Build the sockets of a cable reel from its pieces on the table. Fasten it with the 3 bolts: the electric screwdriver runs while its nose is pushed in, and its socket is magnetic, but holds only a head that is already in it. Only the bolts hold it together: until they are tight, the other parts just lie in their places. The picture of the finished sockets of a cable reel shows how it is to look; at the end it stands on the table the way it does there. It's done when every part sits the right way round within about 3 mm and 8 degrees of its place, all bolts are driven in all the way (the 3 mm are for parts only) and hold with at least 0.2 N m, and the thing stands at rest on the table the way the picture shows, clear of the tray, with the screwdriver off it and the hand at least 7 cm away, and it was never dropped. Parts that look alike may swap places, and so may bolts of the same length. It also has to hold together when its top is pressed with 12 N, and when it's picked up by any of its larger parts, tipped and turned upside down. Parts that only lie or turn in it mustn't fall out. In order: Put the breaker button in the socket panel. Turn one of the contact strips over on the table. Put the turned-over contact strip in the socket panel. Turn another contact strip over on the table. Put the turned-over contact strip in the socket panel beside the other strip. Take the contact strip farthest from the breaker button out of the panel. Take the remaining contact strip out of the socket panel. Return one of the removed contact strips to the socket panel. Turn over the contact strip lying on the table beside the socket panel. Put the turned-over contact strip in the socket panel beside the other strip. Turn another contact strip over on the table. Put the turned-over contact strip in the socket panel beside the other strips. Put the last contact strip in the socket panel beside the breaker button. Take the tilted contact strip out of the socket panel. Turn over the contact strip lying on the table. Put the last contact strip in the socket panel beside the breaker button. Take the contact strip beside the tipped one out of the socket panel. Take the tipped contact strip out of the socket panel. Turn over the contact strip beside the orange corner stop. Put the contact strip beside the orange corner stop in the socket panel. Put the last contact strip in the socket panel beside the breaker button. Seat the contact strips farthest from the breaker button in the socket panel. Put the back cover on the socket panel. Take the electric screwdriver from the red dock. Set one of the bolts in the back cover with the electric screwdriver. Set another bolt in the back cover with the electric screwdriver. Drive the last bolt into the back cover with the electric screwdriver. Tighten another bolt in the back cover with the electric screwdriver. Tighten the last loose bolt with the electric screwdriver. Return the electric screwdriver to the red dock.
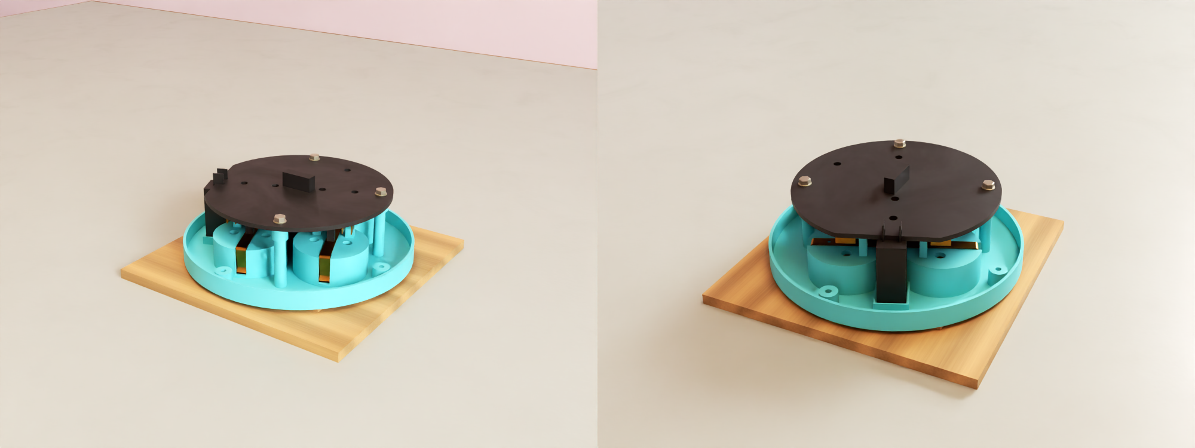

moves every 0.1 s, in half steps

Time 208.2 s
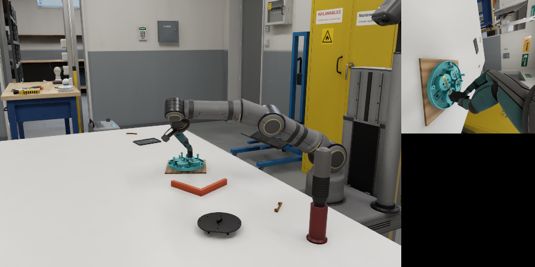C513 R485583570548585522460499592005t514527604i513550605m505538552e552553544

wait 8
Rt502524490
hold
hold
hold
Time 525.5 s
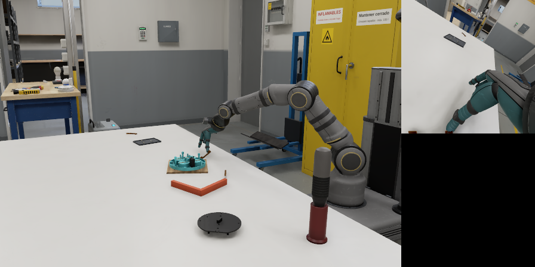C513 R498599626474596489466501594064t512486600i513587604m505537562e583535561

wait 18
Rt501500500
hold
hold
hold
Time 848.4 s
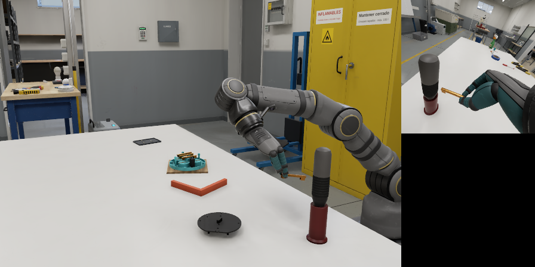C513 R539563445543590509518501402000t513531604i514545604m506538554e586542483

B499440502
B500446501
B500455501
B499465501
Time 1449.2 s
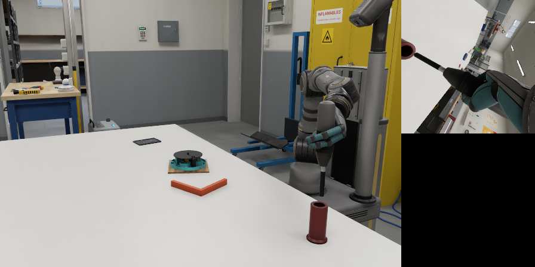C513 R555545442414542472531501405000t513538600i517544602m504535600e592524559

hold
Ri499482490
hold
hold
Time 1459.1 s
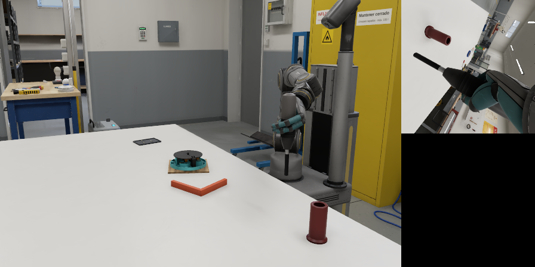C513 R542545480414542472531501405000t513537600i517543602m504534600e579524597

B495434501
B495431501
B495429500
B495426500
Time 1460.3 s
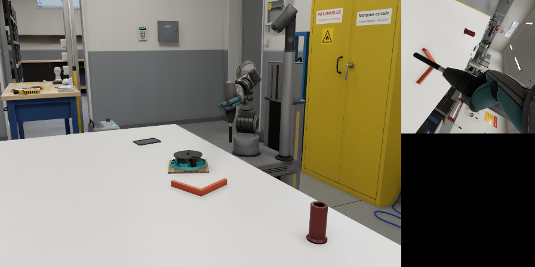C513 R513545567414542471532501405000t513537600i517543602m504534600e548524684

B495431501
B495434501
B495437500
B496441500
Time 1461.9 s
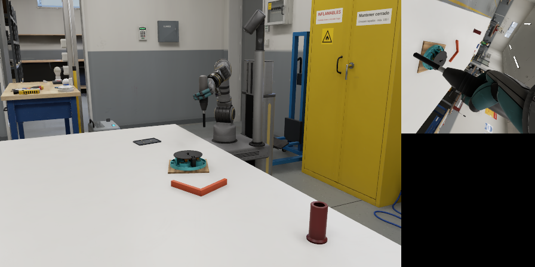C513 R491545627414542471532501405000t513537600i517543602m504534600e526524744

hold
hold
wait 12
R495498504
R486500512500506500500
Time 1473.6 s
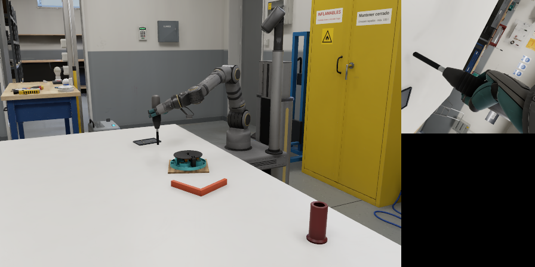C513 R442566641427540556439501420000t513537600i518543602m504534600e534527701

B500542499
B500530499
B500516500
hold
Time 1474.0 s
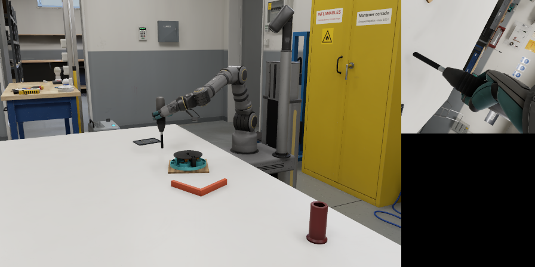C513 R447566628427540556439501421000t513537600i518543602m504534600e539527689

hold
hold
hold
hold
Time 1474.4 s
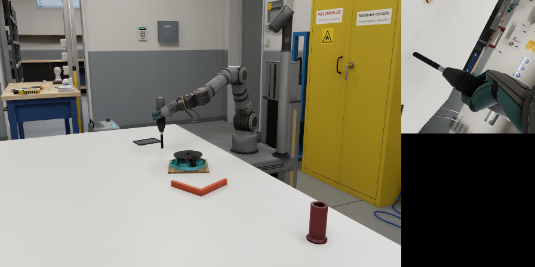C513 R447566629427540556439501421000t513537600i518543602m504534600e539527689

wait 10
Rt505526485
hold
R494498513
R486498529t505526484
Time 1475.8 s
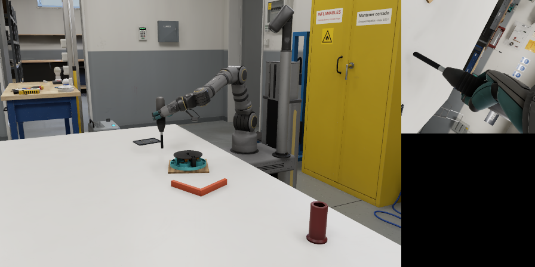C513 R447566629427540556439501421000t514537600i518543602m504534600e539527689

R474498552
R461498570
R451498587
R445498598500498500500
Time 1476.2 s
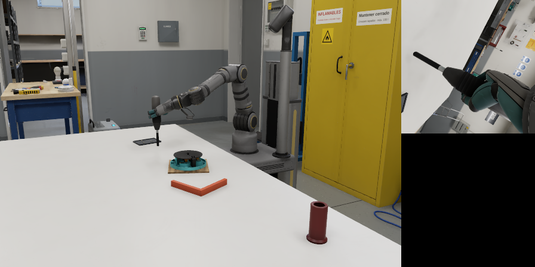C513 R440566641427540556439501421000t514537600i518543602m504534600e540525693

R441496606
R442496608
R442496608498500501500
R444496607
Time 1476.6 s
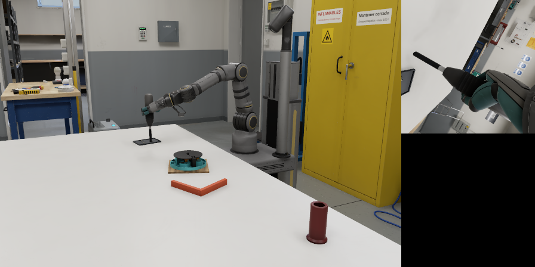C513 R430566658427540555440500420000t514537600i518543602m504534600e541524699

R449494598
R458494584
R469496562500498500500
R479498543
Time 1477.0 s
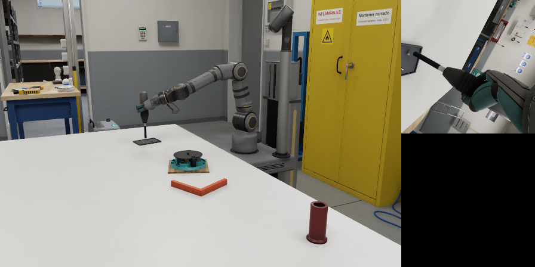C513 R424566671426539555440500420000t514537600i518543602m504534600e541523702

R486498525
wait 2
R501498502
hold
Ri499480488
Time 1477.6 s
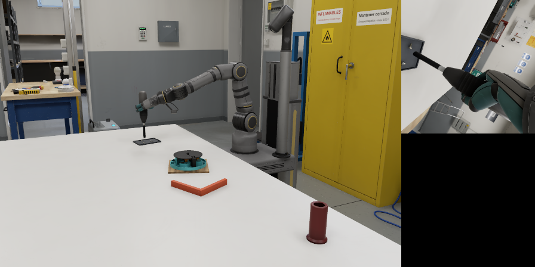C513 R422565674426539555441500420000t514537600i518543602m504534600e540523702

hold
hold
Ri499481489m500497498
hold
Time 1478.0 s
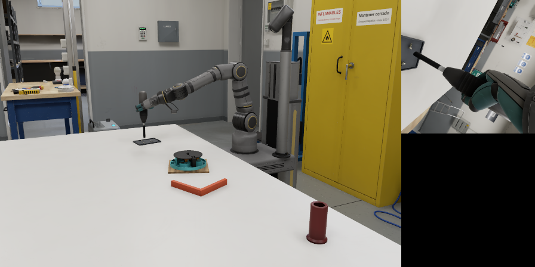C513 R422565674426539555441500420000t514537600i517543602m504534600e540523702

hold
Rm500498500
Rm500499500
Rm500498499
hold
Rt504526485
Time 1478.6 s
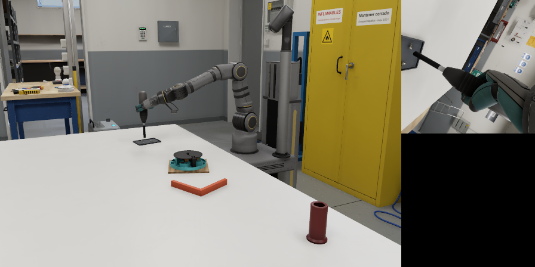C513 R422565674426539555441500420000t514537600i518543602m504535600e540523702

Rm500497498
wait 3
Rm500498499
hold
hold
Rm500497498
hold
hold
Rm500498499
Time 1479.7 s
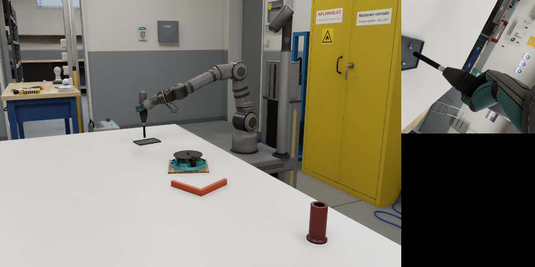C513 R422565674426539555441500420000t514537600i517543602m504534600e540523702

hold
hold
Rm500497498
hold
hold
hold
Rm500498499
hold
hold
Rm500497498
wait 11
B500499500
B502493500
B505482500
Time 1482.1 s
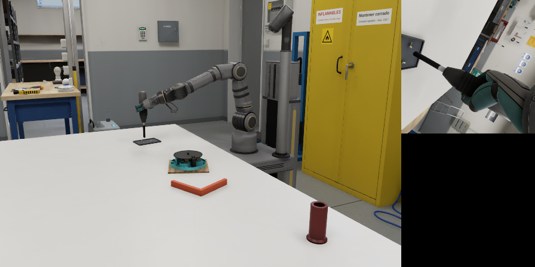C513 R422565675426539555441500420000t514537600i517543602m504534600e540523703

B508468500
B510456500
B513446500
B515440501
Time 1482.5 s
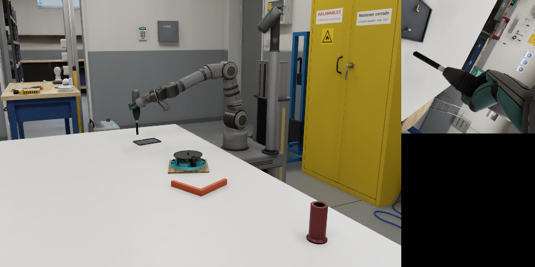C513 R409565691426539555441500420000t514537600i517543602m504534600e529523717

B515438501
B515439500
B514442500
B513449500
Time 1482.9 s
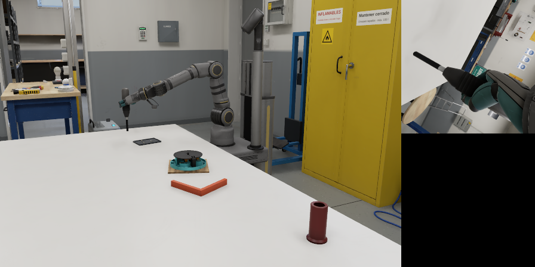C513 R394566711426539555441500419000t514537600i517543602m504534600e514523738

B510460501
B507472500
B503486500
hold
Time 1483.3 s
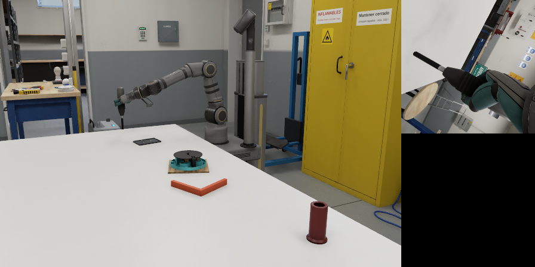C513 R387566720426539554441500419000t514537600i517543602m504534600e506523748

hold
hold
hold
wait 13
R506498493
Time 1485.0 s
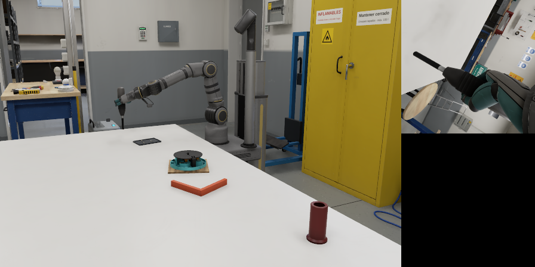C513 R388565719426539555441500419000t514537600i517543602m504534600e506523748

R514498481
R529498465
R540498449
R553498433
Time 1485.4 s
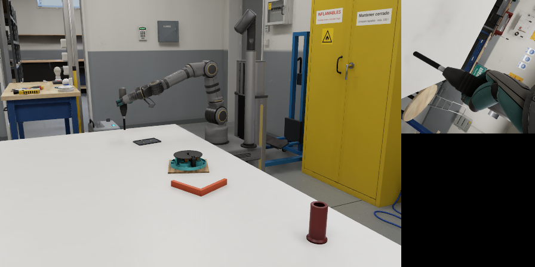C513 R392565714426539554441500419000t514537600i517543602m504534600e507523748

R563498421
R568498412
R569500409
R567500410500502500500
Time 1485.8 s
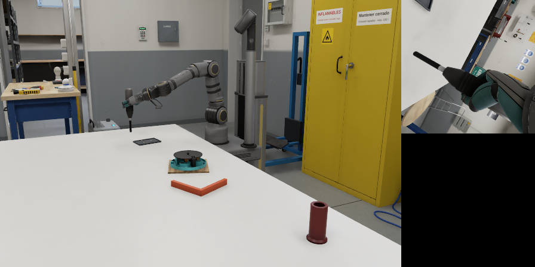C513 R402565700426539554441500419000t514537600i517543602m504534600e509523747

R567500410
R566500408
R568500408
R562500414
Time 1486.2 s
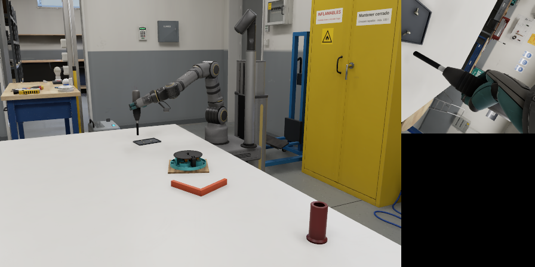C513 R414566685426539555440500420000t514537600i518543602m504534600e509524742

R554500426
R540500445
R528498463500500500500
R517498478
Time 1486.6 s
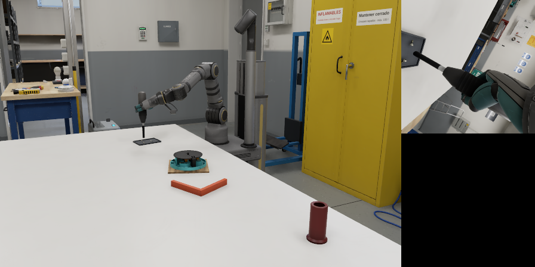C513 R422566674426539555440500420000t514537600i518543602m504534600e508525738

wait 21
Rt505526484
hold
hold
hold
hold
hold
hold
hold
hold
hold
hold
hold
hold
Rt504526484
hold
hold
hold
hold
hold
hold
hold
hold
hold
hold
hold
R497500499
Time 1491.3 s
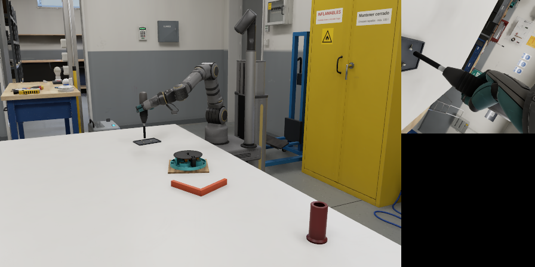C513 R423566673426538555440500420000t514537600i518543602m504534600e508525737

R494510496
R491516495
R492518497
R496514500
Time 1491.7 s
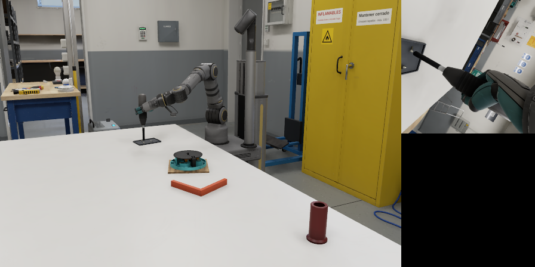C513 R422569672426538555440500420000t514537600i518543602m504534600e507526735

hold
R498504501
hold
hold
hold
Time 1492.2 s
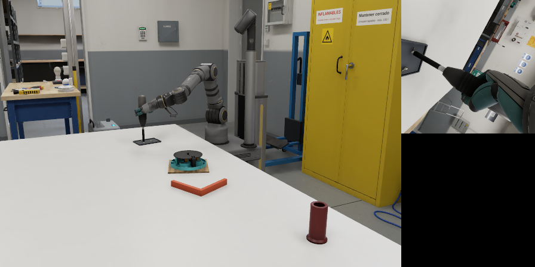C513 R421570672426538555440500420000t514537600i518543602m504534600e506526735

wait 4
R501498502
R503500501
R503502501
R501504502
hold
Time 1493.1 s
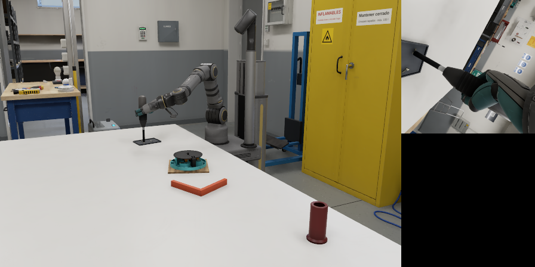C513 R422570672426538555440500420000t514537600i518543602m504534600e506526735

R499502503
hold
R498500501
R494500500500504500500
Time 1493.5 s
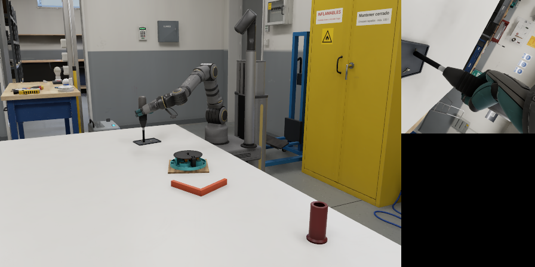C513 R422571672426538555440500420000t513537600i517543602m504534600e506526735

R488500498500508500500
R484500498500510500500
R481498497499512498500
R480498499499510498500
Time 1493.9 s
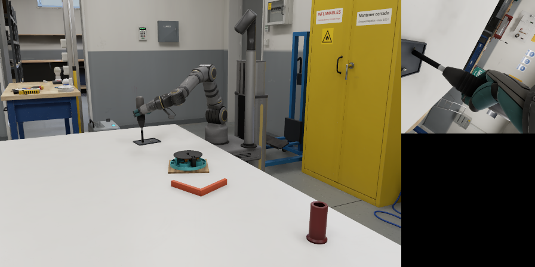C513 R419571672429538560436500424000t513537600i518543602m504534600e504528732

R481498497500510500500
R483498496
R486498493
R488498492
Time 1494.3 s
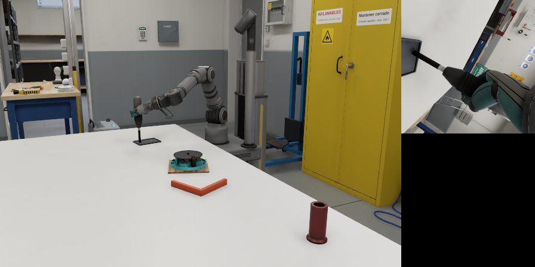C513 R417571671432538562433500426000t513537600i518543602m504534600e502529729

R490498491
hold
R499498498
hold
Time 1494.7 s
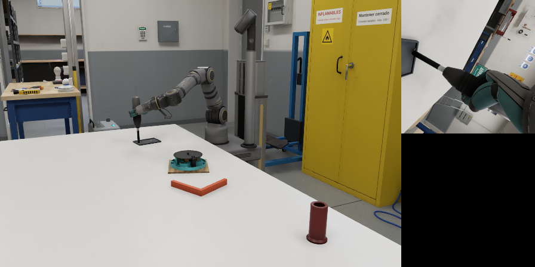C513 R416571670431538562433500426000t513537600i518543602m504534600e502530728

hold
hold
hold
Rt505526485
hold
Ri499480488
Rt505526484
hold
hold
Ri499481489
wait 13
Ri499480488
hold
R498494505497500499500
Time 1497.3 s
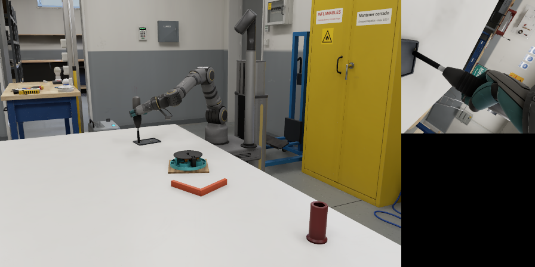C513 R416571670431538562433500426000t513537600i517543602m504534600e502530728

R497482510492502497500
R490482523482504492500
R484492545464508486500
R480510562449512480500m500498499
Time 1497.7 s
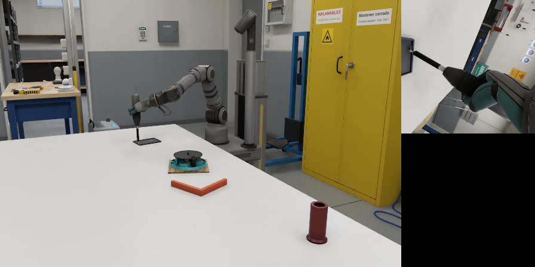C513 R415570674435548559431495428000t514537600i517543602m504534600e502529731

R480522573441514477500t505527484m500497499
R482532572437516474500
R486538571437516474500
R488544567437514474500m500497498
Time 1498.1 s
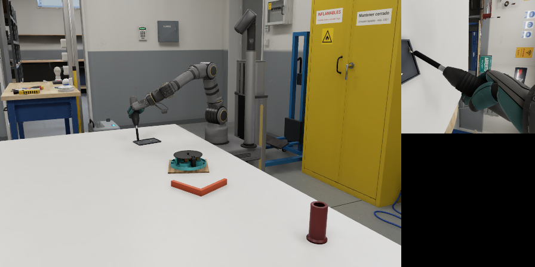C513 R412576685448575542423482438000t514537600i517543602m504534600e505525740

R490546567437514474500
R493552561437514474500
R495556552437516474500
R498560544440516475500
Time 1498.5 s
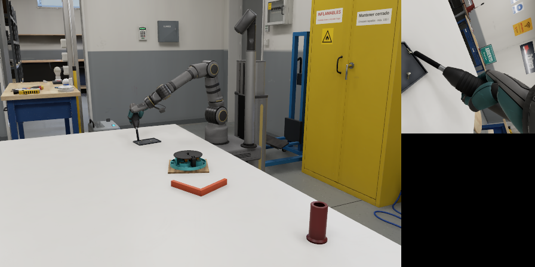C513 R411586694464592516415474453000t514537600i517543602m504534600e508523747

R501562539443514478500
R502558532456510481500
R502546521472506490500
R502530510
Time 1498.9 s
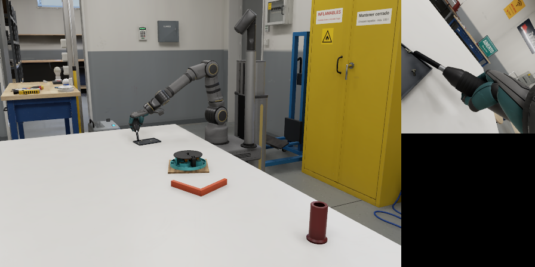C513 R411596698473596495411473464000t514537601i517543602m504534600e508523749

hold
hold
R500500500
hold
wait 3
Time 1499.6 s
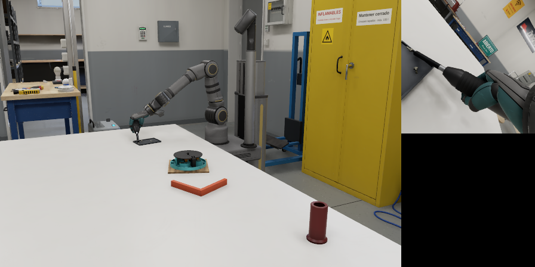C513 R412597698473596495411473465000t514537600i517543602m504534600e507523748

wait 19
Ri499480489
hold
Rt505528483
Ri499480488
hold
hold
hold
hold
hold
hold
hold
hold
hold
hold
hold
hold
hold
hold
hold
hold
hold
R500500500
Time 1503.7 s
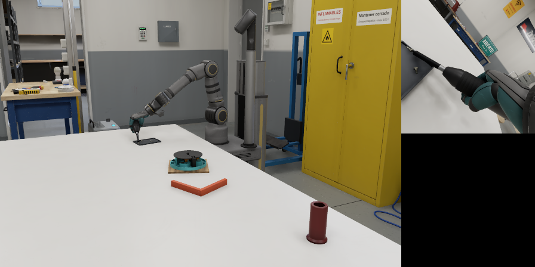C513 R412597698473596495411473465000t514537600i517543602m504534600e507523748

R501504497499498498500
R500508496
R501508491
R502504488
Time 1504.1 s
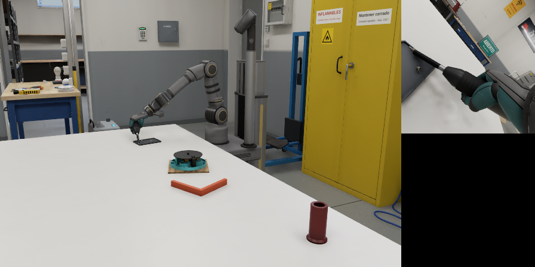C513 R412599697474596494411473464000t514537600i517543602m504534600e507523748

R506500487
R507498486
R509498485
R506498489
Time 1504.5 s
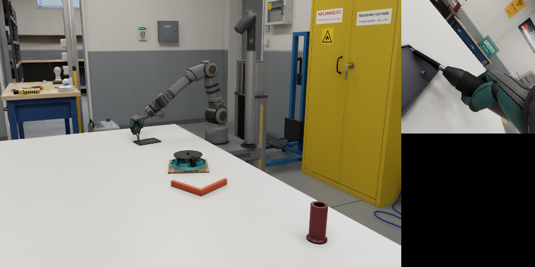C513 R413599695474596494411473464000t514537600i517543602m504534600e506523747

R504498494
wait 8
R500498500
R499498498
hold
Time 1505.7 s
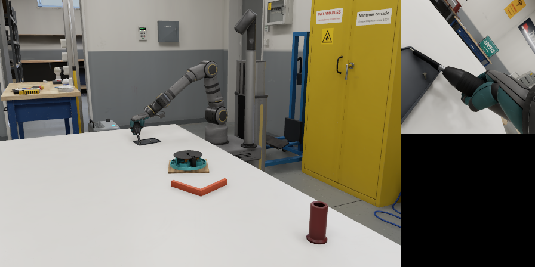C513 R413599694474596494411473464000t514537600i517543602m504534600e506523747

hold
R502498499503504492500
R504500500504508483500
R506500500505510476500
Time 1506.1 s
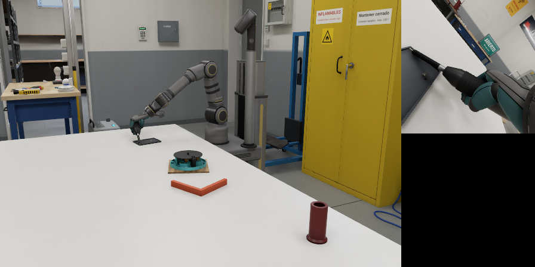C513 R413599694477597496409477465000t513537600i517543602m504534600e506524746

R506500500507512474500
R506498500507512474500
R508496499507512474500
R506496500507512474500
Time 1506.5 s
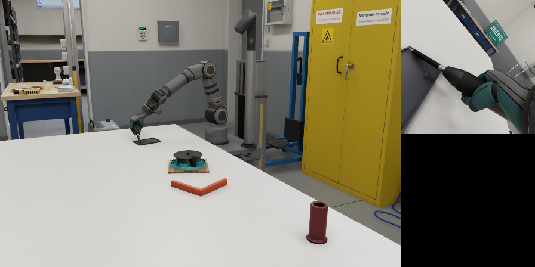C513 R415599694491600501405492471000t513537600i517543602m504534600e503524745

R505496502507512474500
R503498503507512474500
R505498502507512474500
R504496500507512474500
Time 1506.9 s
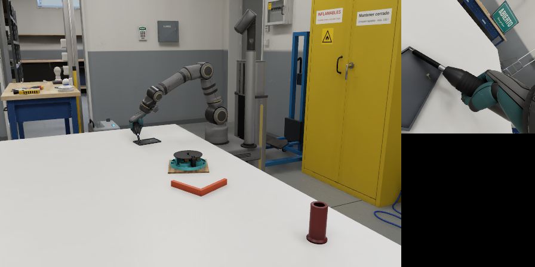C513 R416599695507600504403507478000t513537600i517543602m504534600e500525744

R503496503507512474500
R503494503508512473500
R503494503507512474500
R504494500507512474500
